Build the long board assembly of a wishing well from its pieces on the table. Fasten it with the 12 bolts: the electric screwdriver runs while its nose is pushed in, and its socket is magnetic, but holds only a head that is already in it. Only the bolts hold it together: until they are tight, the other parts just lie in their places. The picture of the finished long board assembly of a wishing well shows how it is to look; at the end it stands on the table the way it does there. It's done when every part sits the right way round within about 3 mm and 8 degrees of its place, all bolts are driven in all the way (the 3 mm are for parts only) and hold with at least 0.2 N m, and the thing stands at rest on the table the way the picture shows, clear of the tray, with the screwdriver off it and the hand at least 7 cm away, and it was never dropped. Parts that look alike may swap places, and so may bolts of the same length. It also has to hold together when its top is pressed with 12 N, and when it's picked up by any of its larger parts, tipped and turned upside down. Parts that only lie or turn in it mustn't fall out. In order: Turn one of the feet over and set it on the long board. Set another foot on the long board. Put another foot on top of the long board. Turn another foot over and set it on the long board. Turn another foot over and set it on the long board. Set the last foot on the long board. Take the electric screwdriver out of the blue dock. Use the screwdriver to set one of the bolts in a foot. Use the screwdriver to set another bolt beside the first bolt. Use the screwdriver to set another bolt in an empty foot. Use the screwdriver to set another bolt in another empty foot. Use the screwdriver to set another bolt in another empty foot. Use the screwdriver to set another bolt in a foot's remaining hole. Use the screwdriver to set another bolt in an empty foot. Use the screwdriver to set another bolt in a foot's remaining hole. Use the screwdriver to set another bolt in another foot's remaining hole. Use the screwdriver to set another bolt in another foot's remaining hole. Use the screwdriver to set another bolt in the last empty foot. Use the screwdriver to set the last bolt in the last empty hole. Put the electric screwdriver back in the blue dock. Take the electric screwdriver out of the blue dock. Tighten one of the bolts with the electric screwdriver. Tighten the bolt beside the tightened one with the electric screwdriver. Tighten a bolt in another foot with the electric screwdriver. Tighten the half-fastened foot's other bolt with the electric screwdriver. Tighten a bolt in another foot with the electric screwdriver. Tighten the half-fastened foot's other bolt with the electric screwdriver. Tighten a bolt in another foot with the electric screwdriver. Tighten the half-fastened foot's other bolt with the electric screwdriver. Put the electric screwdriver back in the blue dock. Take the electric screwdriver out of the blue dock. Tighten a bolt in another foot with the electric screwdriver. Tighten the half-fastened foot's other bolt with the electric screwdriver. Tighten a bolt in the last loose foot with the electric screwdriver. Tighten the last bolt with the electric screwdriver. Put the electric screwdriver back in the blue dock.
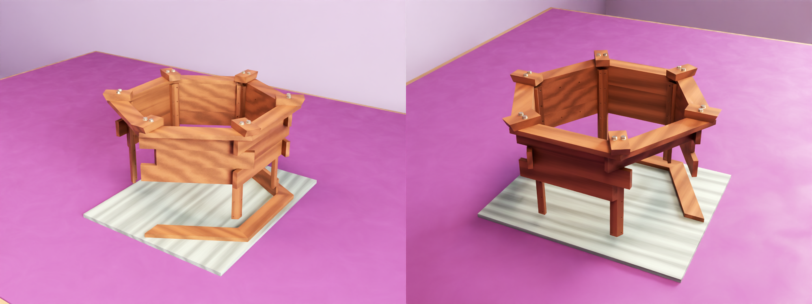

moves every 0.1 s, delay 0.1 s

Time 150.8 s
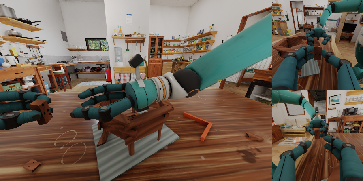C521 R473522288405512472472500596034t500474646i512525647m488525647e586470288 L454522283595514529529500404017t500517645i512483646m488483646e363473214 E495520

B508486500
B505490500
B503494500
hold
hold
